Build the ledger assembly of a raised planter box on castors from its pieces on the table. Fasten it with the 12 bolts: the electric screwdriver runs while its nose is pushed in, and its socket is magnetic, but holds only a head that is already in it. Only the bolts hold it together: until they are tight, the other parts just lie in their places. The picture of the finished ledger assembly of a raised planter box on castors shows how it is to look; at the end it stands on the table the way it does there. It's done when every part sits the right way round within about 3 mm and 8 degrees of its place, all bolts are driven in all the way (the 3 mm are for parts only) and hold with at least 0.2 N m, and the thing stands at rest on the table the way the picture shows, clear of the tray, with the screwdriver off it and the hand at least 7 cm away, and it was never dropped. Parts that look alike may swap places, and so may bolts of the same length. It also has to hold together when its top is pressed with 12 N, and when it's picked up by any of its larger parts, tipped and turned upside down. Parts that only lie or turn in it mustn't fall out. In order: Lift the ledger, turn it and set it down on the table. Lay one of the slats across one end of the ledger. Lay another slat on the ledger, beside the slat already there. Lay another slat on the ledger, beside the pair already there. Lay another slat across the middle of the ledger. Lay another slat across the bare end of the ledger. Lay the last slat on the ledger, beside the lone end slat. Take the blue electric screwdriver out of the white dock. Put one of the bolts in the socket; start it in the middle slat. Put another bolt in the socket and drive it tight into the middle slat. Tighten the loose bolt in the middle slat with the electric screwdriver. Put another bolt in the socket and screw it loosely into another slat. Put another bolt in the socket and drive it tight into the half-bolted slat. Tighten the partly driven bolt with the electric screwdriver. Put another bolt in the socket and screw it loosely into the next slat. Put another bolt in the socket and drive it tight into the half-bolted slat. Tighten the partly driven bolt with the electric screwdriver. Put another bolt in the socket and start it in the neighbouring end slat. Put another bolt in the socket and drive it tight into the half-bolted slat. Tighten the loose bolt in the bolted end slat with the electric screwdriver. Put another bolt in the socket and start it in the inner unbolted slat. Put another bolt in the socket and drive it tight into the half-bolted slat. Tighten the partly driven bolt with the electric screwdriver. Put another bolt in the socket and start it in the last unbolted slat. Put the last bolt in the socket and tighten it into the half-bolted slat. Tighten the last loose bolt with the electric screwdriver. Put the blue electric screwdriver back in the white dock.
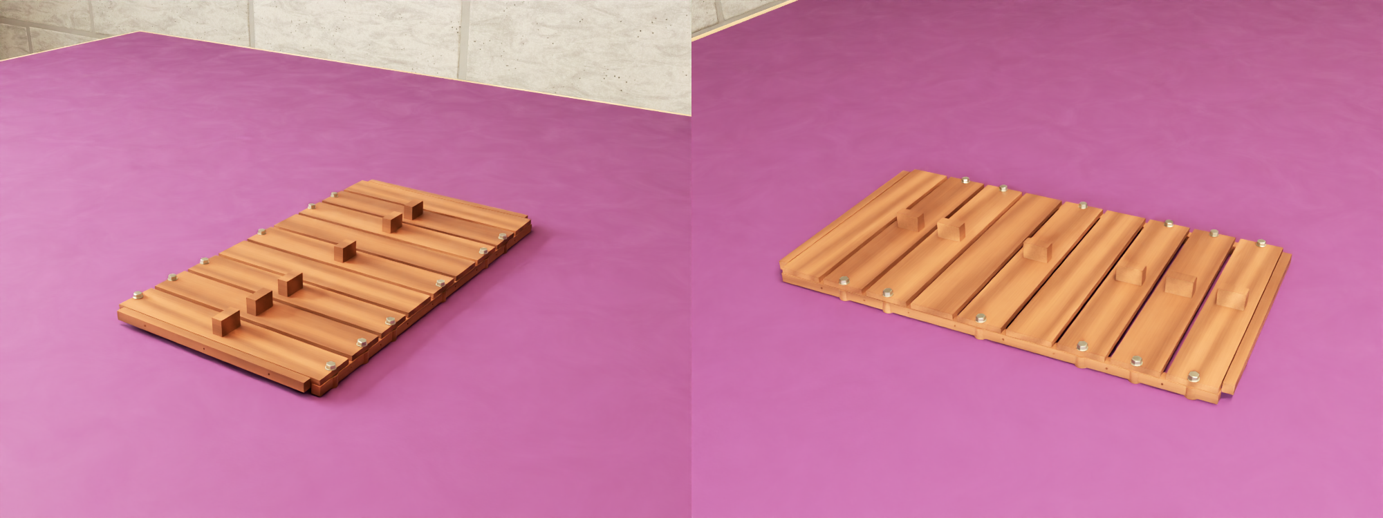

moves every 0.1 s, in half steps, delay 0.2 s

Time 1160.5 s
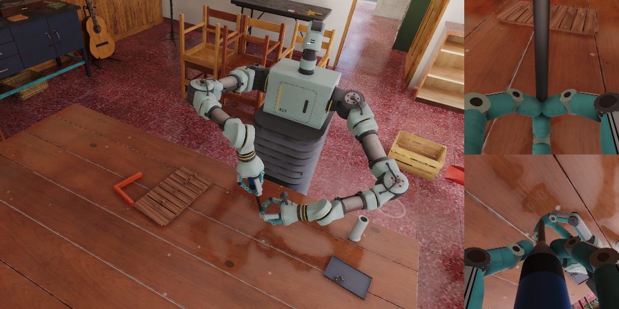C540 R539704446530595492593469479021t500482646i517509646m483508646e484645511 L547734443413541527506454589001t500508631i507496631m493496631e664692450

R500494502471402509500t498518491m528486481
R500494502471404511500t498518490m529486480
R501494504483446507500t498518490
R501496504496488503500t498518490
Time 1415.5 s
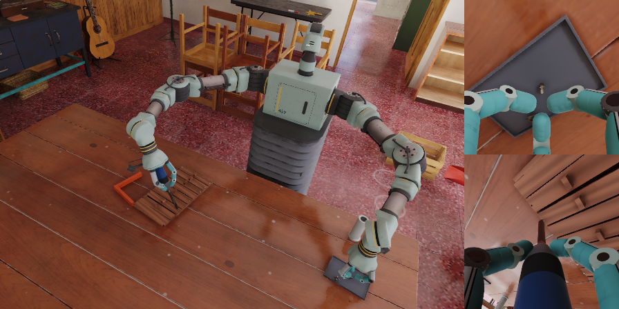C540 R455719460537589473525518595021t500482646i517508646m483508646e459658542 L623743387500600500575500434014t500515632i513493633m487492632e660655441

Rt499519490
Rt499519490m528486480
Rt499519490
Rt499519490
Rt499519490
Rt499519490
Rt499519490
Rt499519490
Rt499519490
Rt499519490
Rt499519490
Rt499519490
Rt499519490i470486479
Rt499519490
Rt499519490
Rt499519490
Rt499519490
Rt499519490
Rt499519490
Rt499519490
Rt499519490
Rt499519490
Rt499519490
Rt499519490
Rt499519490
Rt499519490
Rt499519490
Rt499519490
Rt499519490
Rt499519490
Rt499519490
Rt499519490
Rt499519490
Rt499519490
Rt499519490
Rt499519490
Rt499519490
Rt499519490
Rt499519490
Rt499519490m528487481
Rt499519490
Rt499519490
Rt499519490m529486480
Rt499519490
Rt499519490m528487481
Rt499519490
Rt499519490
Rt499519490m529486480
Rt499519490
Rt499519490m528487481
Rt499519490
Rt499519490
Rt499519490m529486480
Rt499519490
Rt499519490m528487481
Rt499519490
Rt499519490
Rt499519490m529486480
Rt499519490
Rt499519490m528487481
Rt499519490
Rt499519490
Rt499519490m529486480
Rt499519490
Rt499519490m528487481
Rt499519490
Rt499519490
Rt499519490m529486480
Rt499519490
Rt499519490m528487481
Rt499519490
Rt499519490
Rt499519490m529486480
Rt499519490
Rt499519490m528487481
Rt499519490
Rt499519490
Rt499519490m529486480
Rt499519490
Rt499519490m528487481
Rt499519490
Rt499519490
Rt499519490
Rt499519490m529486480
Rt499519490
Rt499519490m528487481
Rt499519490
Rt499519490
Rt499519490
Rt499519490m529486480
Rt499519490
Rt499519490m528487481
Rt499519490
Rt499519490
Rt499519490
Rt499519490m529486480
Rt499519490
R503494504t499519490m528487481
R505488503t499519490
R509480503500502500500t499519490
R522470500504508499500t499519490
R540464495508514497500t499519490
R565460491515524495500t499519490m529486480
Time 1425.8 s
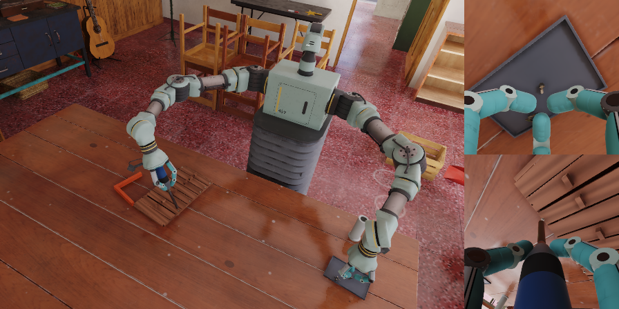C540 R455718460537589473525518595021t500482646i517509646m483508646e459657543 L623743387500600500575500434014t500515632i513493633m487492632e660655441

R585462488519532493500t499519490 L501498504
R603462485523538492500t499519490m528487481 L500508502500496500500
R609466484523540492500t499519490 L498518502500494500500
R613466483523542494500t499519490 L498530502500492500500e487536496
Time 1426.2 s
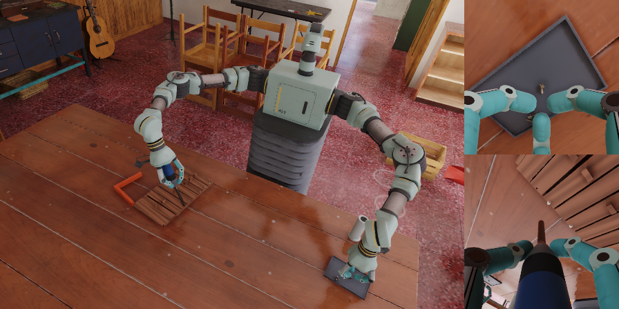C540 R464712459536590475537510592021t500482646i517509646m483508646e459653543 L623743387500600500575500434014t500515632i513493633m487492632e660655441

R615470483525542494500t499519490m529486480e525470457 L498532502500494500500
R614468481525544494500t499519490 L501530504e488536498
R616466481523544494500t499519490m528487481 L500520502
R615466483523544494500t499519490 L501516504
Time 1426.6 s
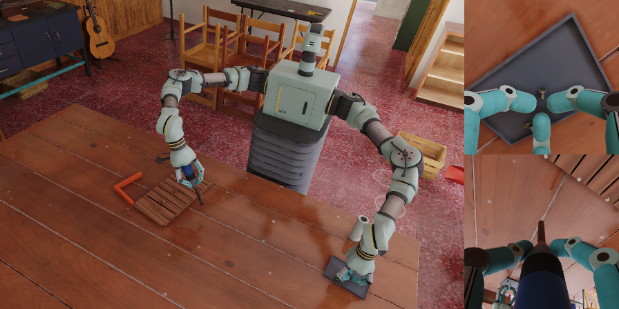C540 R483708456534592480559496581021t500482646i517509646m483508646e462649539 L623748387500600500577500437014t500515632i513493633m487492633e659659441

R615470485523544494500t499519490 L503512504
R613468483523544494500t499519490m529486480 L501506504
R612468482524546496500t499519490 Lt500498501i498501501m502501501
R612470482522546496500t499519490 Lt500499500i498501499m502501499
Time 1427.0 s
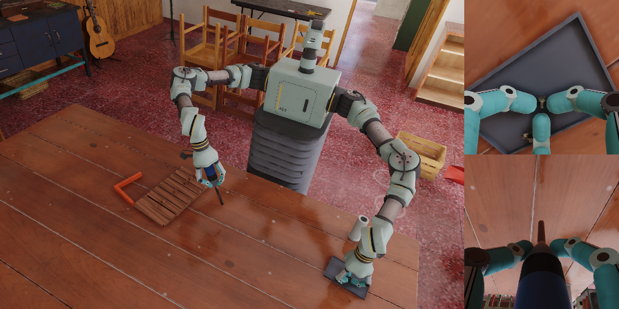C540 R503703453533593485577483562021t500482646i517509646m483508646e467643531 L623750387499600500578500437013t500515632i513493632m488493632e658661441

R612470482522544498500t499519490m528487481 Lt500497498i495502497m505503497
R603472483520540499500t499519490 Lt500496498i494503496m506504496
R589474487518536499500t499519490
R565478491514528498500t499519490m529486480 Li497502499
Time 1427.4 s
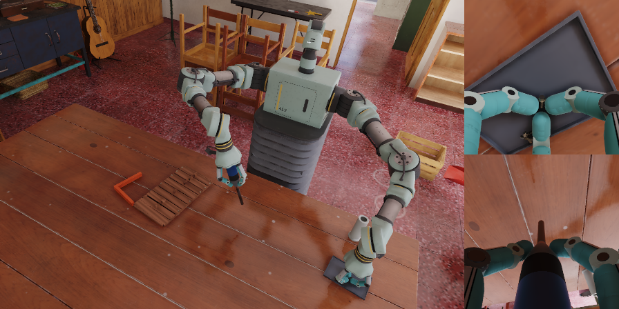C540 R522698449531594489590475536021t500482646i517509646m483508646e476638521 L622751387499600500578500437008t500512631i510494630m490494630e658661441

R544484497508520499500t499519490 Lm503501499
R522490500504510499500t499519490m528487481 Lt500501502i500500501m500500501
Rt499519490 Lt500500502i499500501m501500501
R502496502t499519490
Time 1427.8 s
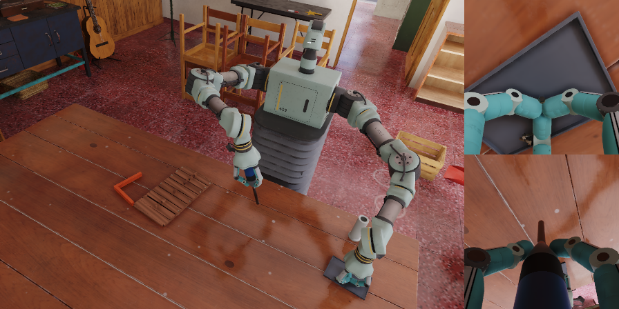C540 R535695447530595493594472517021t500482646i517509646m483508646e484635514 L623751387499600500578500437001t500509629i507496629m493496629e658661441

Rt499519490m529486480
Rt499519490 Lt500499501i499501500
Rt499519490 Lm502500500
Rt499519490m528487481 Li498501500
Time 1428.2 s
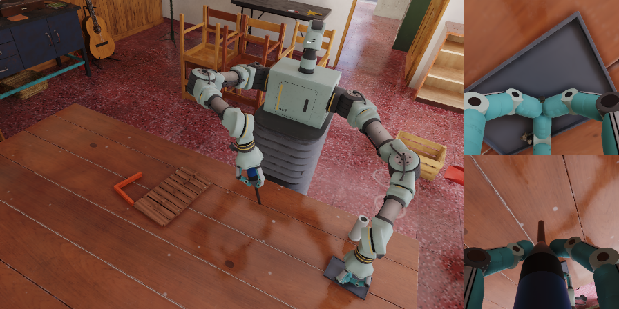C540 R537695447529595493595472515021t500482646i517509646m483508646e485635513 L623751387499600500578500437001t500509630i507496630m493496630e658661441

Rt499519490
Rt499519490
Rt499519490m529486480 Lt500499500m502501499
Rt499519490
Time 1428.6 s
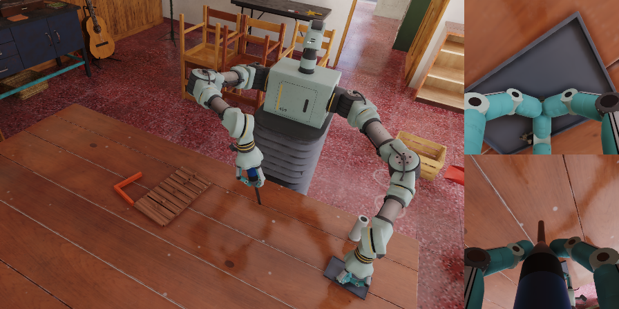C540 R537695447530595493595472515021t500482646i517509646m483508646e485635513 L623751387499600500578500437001t500509630i507496630m493496630e658661441

Rt499519490
Rt499519490m528487481
Rt499519490
Rt499519490
Rt499519490m529486480
Rt499519490 L501500506
Rt499519490 L499496506
Rt499519490m528487481 L499484506
Rt499519490 L499468506500502500500
Rt499519490 L493452509500510502500t500498500
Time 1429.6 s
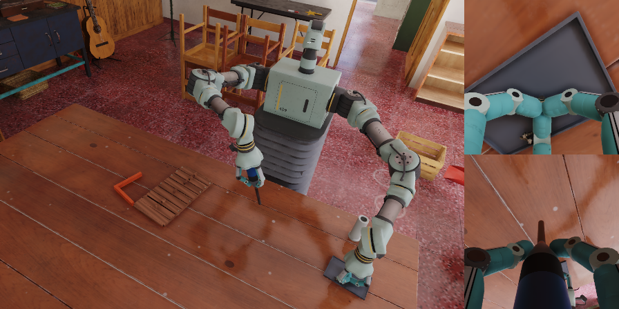C540 R537695447530595493595472515021t500482646i517509646m483508646e485635513 L623751387500600500578500437001t500509631i507496631m493496630e658661441

Rt499519490m529486480 L486444516501524506500
Rt499519490 L468448530502548514500i497502499m503501499
Rt499519490 L456458540502570522500
Rt499519490m528487481 L441474550499594531500t500498499i497502498
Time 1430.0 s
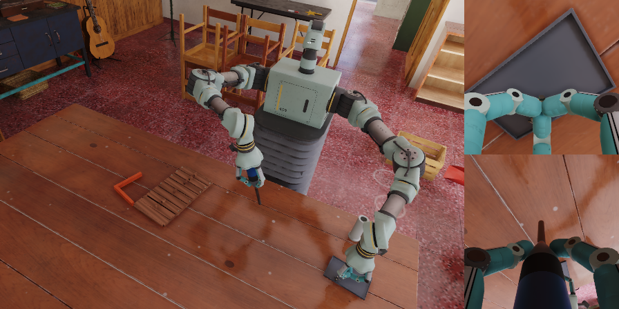C540 R537695447530595493595472515021t500482646i517509646m483508646e485635513 L621744388498600501572502431000t500508631i507496631m493496631e660657441

Rt499519490 L430486558494610535500m503502498
Rt499519490 L425492563488618540500
Rt499519490m529486480 L422492566483620543500i497502498
Rt499519490 L421492564475620547500
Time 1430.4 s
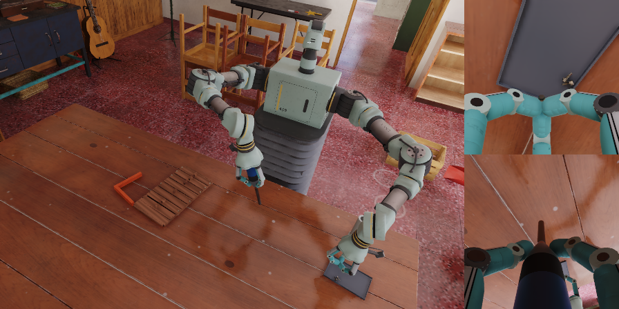C540 R537695447530595493595472515021t500482646i517509646m483508646e485635513 L611740396482598505524509403000t500508631i507496632m493496631e665656443

R499500504t499519490 L420496566470618550500
R500504502t499519490m528487481 L422496566462614551500
R502506502t499519490 L424496565458612552500
R502506502t499519490 L422494566450608555500
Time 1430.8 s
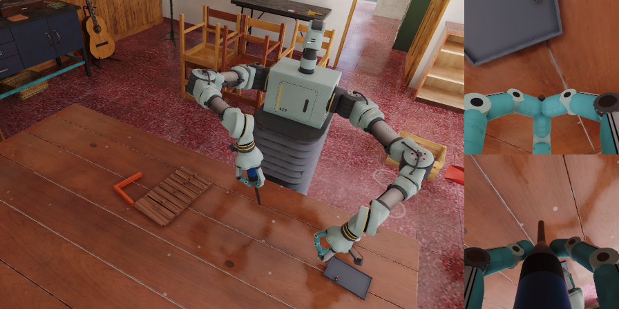C540 R537695447530595493595472515021t500482646i517509646m483508646e485635513 L596739407461591512454492412000t500508631i507496632m493497631e669660444

R503506504t499519490m529486480 L422494566446604555500
R501504504t499519490 L422492566439600559500
R501502504t499519490m528486481 L422492566435596559500e495552507
Rt499519490m528487481 L422494566429592562500
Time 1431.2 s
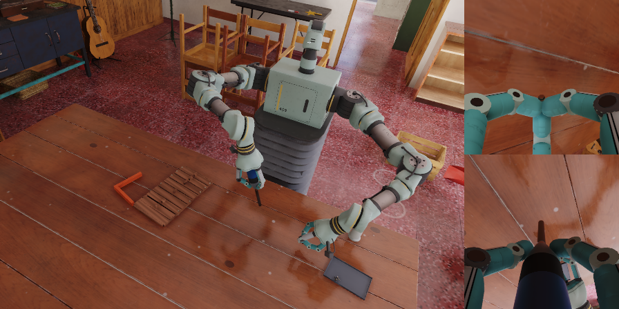C540 R537697447530595493595472515021t500482646i517509646m483508646e485636512 L582739418443580518421452462000t500508631i507496632m493497631e672668446

Rt499519490 L420496566425586563500
Rt499519490m529486480 L420496566419580564500
Rt499519490 L420494566417574564500
Rt499519490 L421494564417566562500
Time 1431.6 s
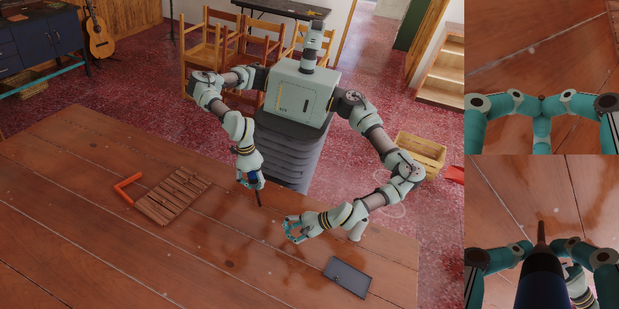C540 R537698447530595493595472515021t500482646i517509646m483508646e485637512 L568738429427565523442424530000t500508631i507496632m493497631e671677447

Rt499519490m528487481 L425492559421558560500
Rt499519490 L433490551433544550500
Rt499519490 L444486542450532539500
Rt499519490m529486480 L460484527469518523500
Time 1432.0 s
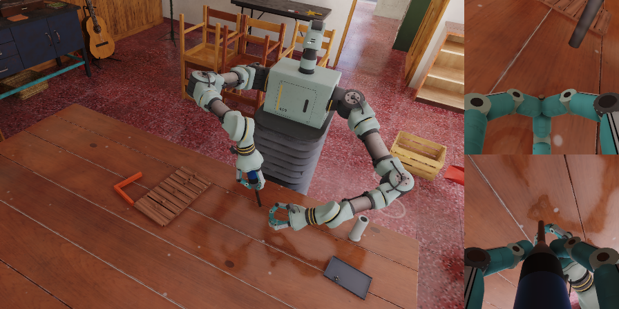C540 R537698447530595493595472515021t500482646i517509646m483508646e485637512 L554736439416548526490439578000t500508631i507496632m493497631e668690450

Rt499519490i471485479 L474486516484508513500
Rt499519490 L487490508
Rt499519490
Rt499519490
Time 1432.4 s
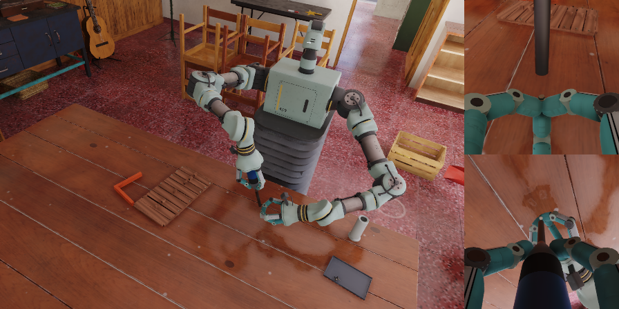C540 R537698447530595493595472515021t500482646i517508646m483508646e485637512 L548734444413541527506454588000t500508631i507496632m493497631e664697452

Rt499519490
Rt499519490
Rt499519490
Rt499519490
Rt499519490
Rt499519490
Rt499519490
Rt499519490
Rt499519490i471486479
Rt499519490
Rt499519490
Rt499519490
Rt499519490
Rt499519490
Rt499519490
Rt499519490
Rt499519490
Rt499519490
Rt499519490
Rt499519490m528486480
Rt499519490
Rt499519490
Rt499519490
Rt499519490
Rt499519490
Rt499519490
Rt499519490
Rt499519490
Rt499519490
Rt499519490
Rt499519490
Rt499519490
Rt499519490
Rt499519490
Rt499519490
Rt499519490
R500498502t499519490
R502508502t499519490
R505516503t499519490
R505522503t499519490
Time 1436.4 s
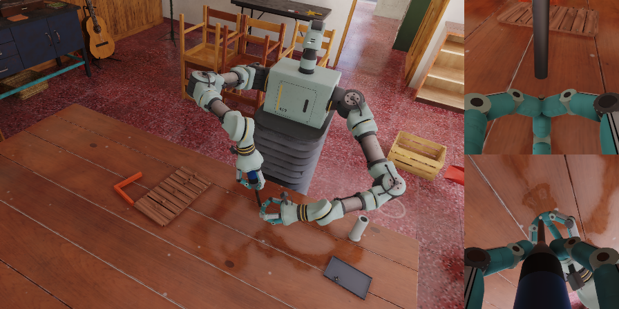C540 R537698447530595493595472515021t500482646i517508646m483508646e485637512 L547734444413540527506454589000t500508631i507496632m493497631e664697452

R505520503t499519490
R504518501t499519490
R504512501t499519490
R503508504t499519490
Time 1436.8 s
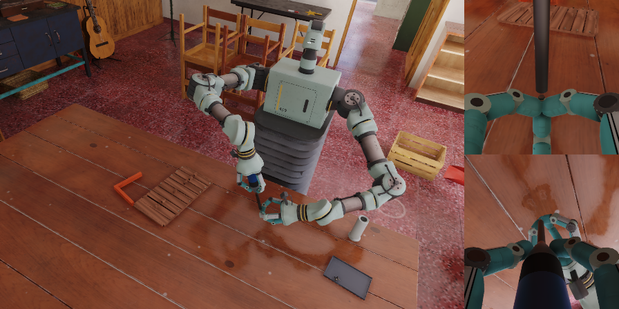C540 R538702446530595493595472515021t500482646i517508646m483508646e485639512 L547734444413540527506454589000t500508631i507496632m493497631e664697452

R501504504496486501500t499519490
R501500504487452504500t499519490m529486480
R501498504475418508500t499519490
R500498502467396511500t499519490
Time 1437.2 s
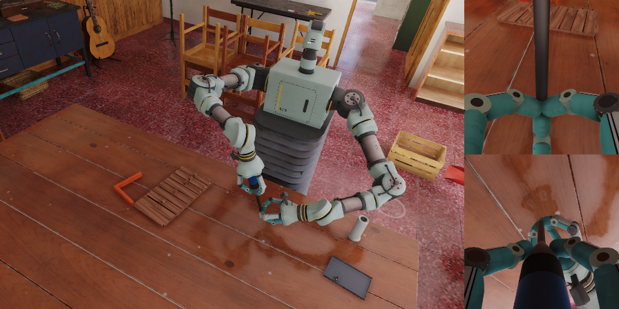C540 R539704446530595493594472519021t500482646i517508646m483508646e485641511 L547734444413540527506454589000t500508631i507496632m493497631e664697452

R500498502473418508500t499519490
R501498504494484501500t499519490
R501496504515554495500t499519490
R499498504531598491500t499519490
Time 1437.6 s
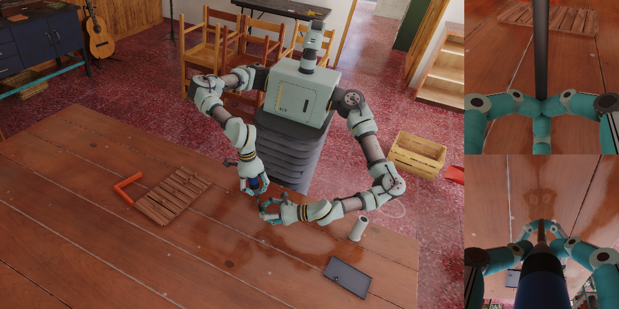C540 R539704446528596492573484567021t500482646i517508646m483508646e486640511 L547734444413540527506454589000t500508631i506496632m493497631e664697452

R499498504535610488500t499519490m528486480
R498498502535612488500t499519490
R499496504533608489500t499519490
R501496504529598491500t499519490
